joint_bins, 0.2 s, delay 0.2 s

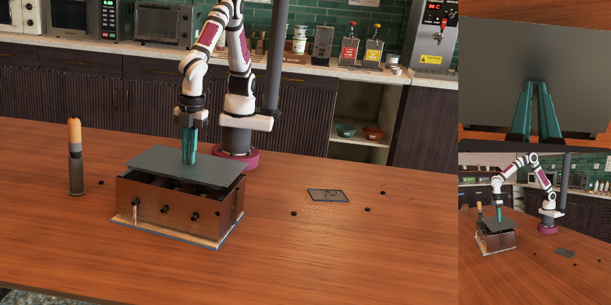R joints 10 28 99 -17 62 -17, 402 -75 912, 0 0 -100, 18 98 0, 7. Camera 1500 181 1355, -93 -13 -35, -16 98 8

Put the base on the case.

127 140 110 123 138 128 0
